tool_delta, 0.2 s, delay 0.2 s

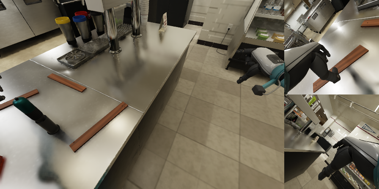R 380 275 396, 0 77 64, 0 -64 77, 72, tips 15 -12 123, 15 105 124, 6 44 75. L -675 438 389, 0 100 0, 68 0 -73, 30, tips 16 -16 107, 16 -78 108, 6 -44 74. Base. Head 0 48. Camera 496, 0 74 67, 100 0 0

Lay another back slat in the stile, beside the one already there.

R500500500500500500499t500500501i500500500m500500500 L498500510500500500501t500500500i500500500m500500500 B500500500
